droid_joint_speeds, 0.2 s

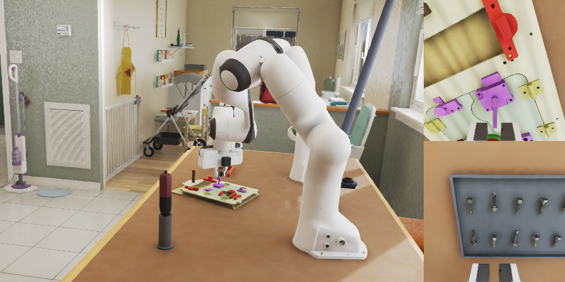R joints -20 23 -7 140 10 18 -173, 478 -591 45, 0 0 -100, -68 -74 0, 9. L joints -5 38 51 125 -49 39 32, 428 -42 82, 1 -1 -100, -75 -67 0, 12. Camera 208 1623 590, 15 -96 -22, -99 -16 4

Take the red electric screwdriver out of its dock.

[0.00, 0.00, 0.00, 0.00, 0.00, 0.00, 0.00, 0.88, -0.57, -0.37, 0.48, 0.26, 0.32, 0.12, -0.31, 0.35]
